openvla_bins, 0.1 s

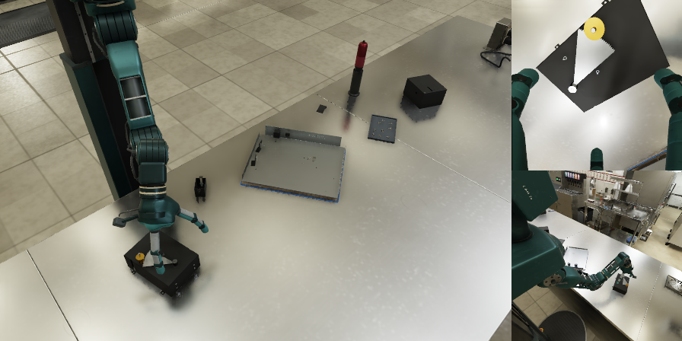R -211 176 1011, 16 71 68, 20 -70 69, 148, tips 0 -84 152, 73 42 153, -73 42 153. Base. Camera 932, 0 -72 -69

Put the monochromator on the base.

118 134 133 127 118 129 255 128 128 128 128 128 128 128 128 128 128 128 128
